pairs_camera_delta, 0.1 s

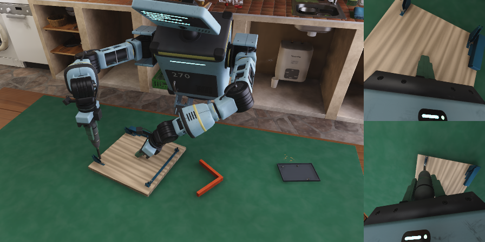R -345 48 1109, -1 79 61, 11 -61 79, 35. L -188 144 1236, -64 48 60, 28 -58 77, 0. Base. Camera 889, -1 -80 -60

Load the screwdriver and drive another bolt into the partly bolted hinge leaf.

R: position x=+0 y=-1 z=-1 grip=-10 | L: position x=+1 y=+2 z=+2 rotation rx=+0.0 ry=+0.2 rz=-0.2 grip=+1 | base forward=+0 left=+0 turn_left=+0.0
